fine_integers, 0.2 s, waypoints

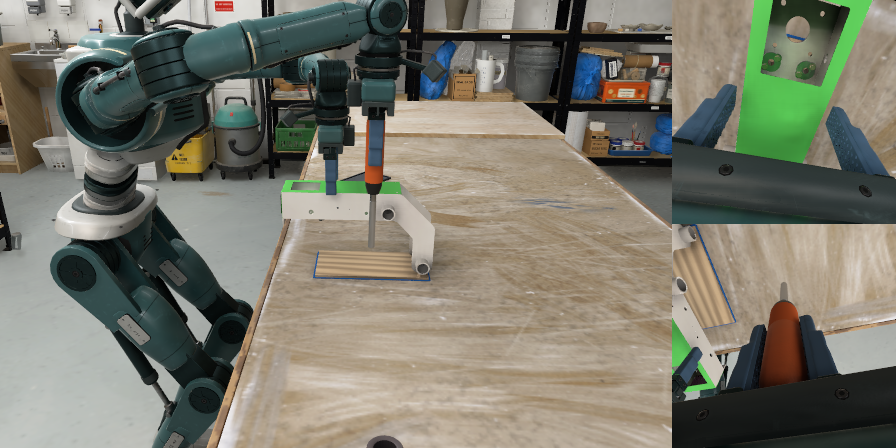R 517 -353 313, -1 1 -100, 0 -100 -1, 29. L 440 -123 190, 1 0 -100, 0 100 0, 83. Base. Camera 487 -1218 560, -3 92 -39, 100 4 0
51712,-35267,31287,-31283,24,149,2902,44011,-12251,19024,20,31338,53,8291,0,0,0

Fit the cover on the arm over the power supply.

51693,-35253,31381,-31281,16,132,35,44011,-12251,18824,25,31334,50,8790,0,-5,0
